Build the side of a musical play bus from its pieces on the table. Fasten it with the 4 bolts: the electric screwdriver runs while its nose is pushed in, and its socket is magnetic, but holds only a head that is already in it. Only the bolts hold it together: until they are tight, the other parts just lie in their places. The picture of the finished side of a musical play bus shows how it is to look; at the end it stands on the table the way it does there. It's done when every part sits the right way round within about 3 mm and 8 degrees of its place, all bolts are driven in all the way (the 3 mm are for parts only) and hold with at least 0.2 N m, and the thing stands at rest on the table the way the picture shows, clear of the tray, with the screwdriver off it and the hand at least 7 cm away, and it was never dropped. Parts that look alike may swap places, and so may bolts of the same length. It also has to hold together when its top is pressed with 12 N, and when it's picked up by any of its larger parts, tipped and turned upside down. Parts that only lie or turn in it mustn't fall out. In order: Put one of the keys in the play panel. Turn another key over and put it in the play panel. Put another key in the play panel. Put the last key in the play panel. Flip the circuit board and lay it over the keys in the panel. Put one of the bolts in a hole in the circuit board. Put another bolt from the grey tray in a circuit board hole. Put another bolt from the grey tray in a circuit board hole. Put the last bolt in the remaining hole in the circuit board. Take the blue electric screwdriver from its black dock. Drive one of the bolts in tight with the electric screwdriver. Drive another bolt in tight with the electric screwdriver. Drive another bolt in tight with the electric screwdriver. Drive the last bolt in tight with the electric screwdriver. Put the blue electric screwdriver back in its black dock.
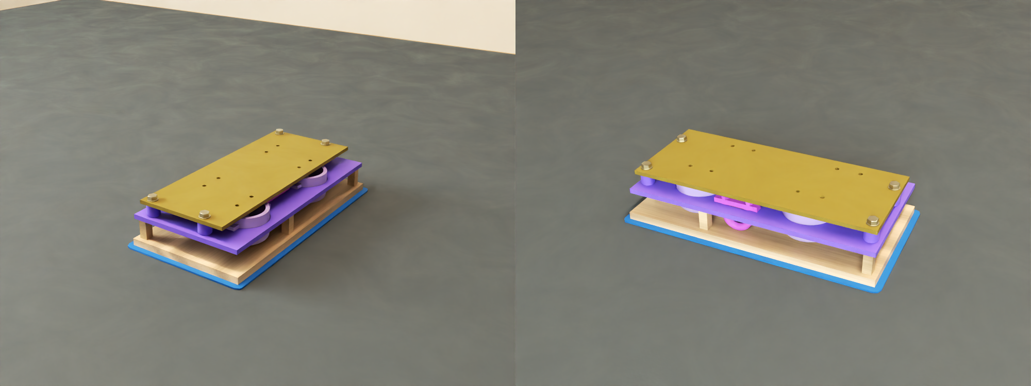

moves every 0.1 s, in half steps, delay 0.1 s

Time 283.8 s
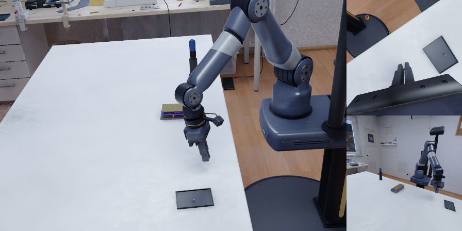C531 R512712531521597487467495406006e552599573

R504486596483550475500
R504488596483550477500
R506488596482550479500
R504488596480550481500
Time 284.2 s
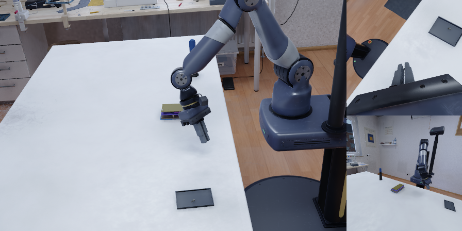C531 R512709549530590468437494423006e551595589

R502486597477550482500
R500486597477550486500
R497488598478552489500
R495490598478552491500
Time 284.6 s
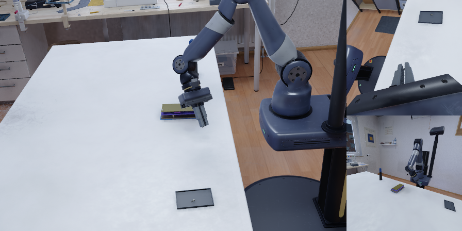C531 R513706572522577441409494458006e551594606

R495492600475552492500
R495496600475552494500
R493502597477552494500
R491508597476554496500
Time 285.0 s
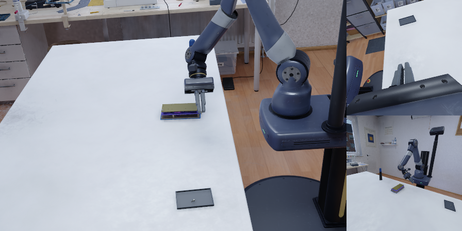C531 R511704594499563423400496498006e553595623

R493512599477554501500
R493512599479554503500
R491514599479554503500
R493518583483544504500
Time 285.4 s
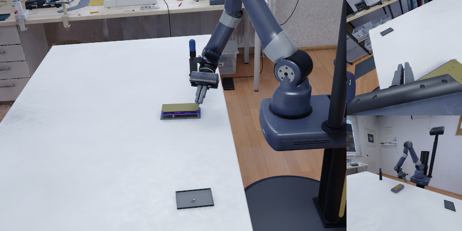C531 R510706616466549420408500539006e555600641

R495520565489534504500
R498520543493524503500
R499520522496514501500
R498516508
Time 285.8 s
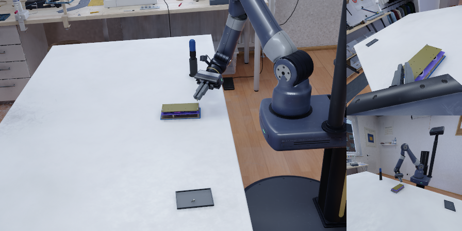C531 R508711631444540428422503562006e558607654

R500510502
R500504498
hold
hold
